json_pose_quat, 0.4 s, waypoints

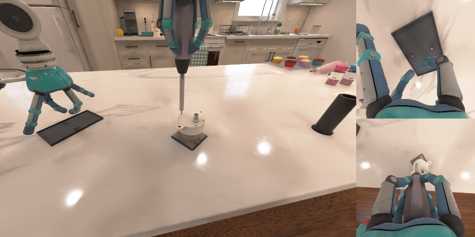R 449 -38 226, 1 1 -100, -58 -81 -2, 25, tips 0 -17 122, 20 0 122, 0 21 122, -18 0 122. L 502 278 55, 0 0 -100, 27 96 0, 13, tips 0 13 111, 96 0 109, 0 -13 111, -96 0 108. Base. Head -5 35. Camera 165 -7 254, 81 -7 -58, -8 -100 0
{"right": {"position": [0.449, -0.038, 0.226], "rotation": [0.007, -0.953, 0.304, -0.004], "gripper": 0.025, "thumb": [0.000, -0.017, 0.122], "index": [0.020, 0.000, 0.122], "middle": [0.000, 0.021, 0.122], "ring": [-0.018, 0.000, 0.122]}, "left": {"position": [0.502, 0.278, 0.055], "rotation": [0.001, -0.138, -0.990, -0.002], "gripper": 0.013, "thumb": [0.000, 0.013, 0.111], "index": [0.096, 0.000, 0.109], "middle": [0.000, -0.013, 0.111], "ring": [-0.096, 0.000, 0.108]}, "base": [0.000, 0.000, 0.000], "head": [-0.085, 0.612]}

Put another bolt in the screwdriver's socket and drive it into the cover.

{"right": {"position": [0.449, -0.038, 0.227], "gripper": 0.010, "thumb": [0.002, 0.012, 0.101], "index": [-0.022, -0.003, 0.085], "middle": [0.007, -0.017, 0.091], "ring": [0.018, -0.003, 0.093]}, "left": {"position": [0.501, 0.278, 0.047], "rotation": [0.000, -0.138, -0.990, -0.002], "index": [0.095, 0.000, 0.109], "ring": [-0.096, 0.000, 0.109]}, "head": [-0.082, 0.612]}
